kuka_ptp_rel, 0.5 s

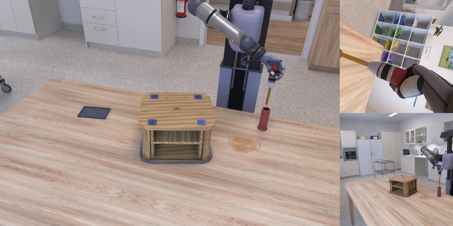R joints 121 15 60 104 -41 -2 -85, 468 202 291, 65 43 -63, -51 86 6, 0, tips 11 41 100, 17 40 102, 2 39 102, -10 40 102. Torso joints 779. Base. Camera 1751 144 912, -79 -26 -56, -32 95 1

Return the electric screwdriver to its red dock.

PTP_REL {A1 -4.16, A2 -1.04, A3 -0.95, A4 -1.52, A5 -1.88, A6 2.45, A7 -1.78}
